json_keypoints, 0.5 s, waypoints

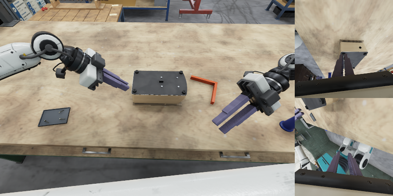R 292 -252 891, -41 76 -50, -45 -65 -62, 30. L 484 50 886, 10 -62 -78, 99 15 1, 6. Base. Head -5 55. Camera 142 -7 1279, 58 -5 -82, -9 -100 0
{"right": {"points": [340.7, -343.3, 950.8, 303.2, -235.5, 906.1, 280.7, -268.1, 874.9]}, "left": {"points": [472.6, 125.1, 979.2, 497.3, 52.1, 886.3, 471.5, 48.3, 886.0]}, "base": [0.0, 0.0, 0.000], "head": [-0.091, 0.953]}

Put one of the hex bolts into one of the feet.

{"left": {"points": [475.3, 108.0, 973.0, 497.0, 34.5, 880.0, 477.2, 31.6, 879.9]}}
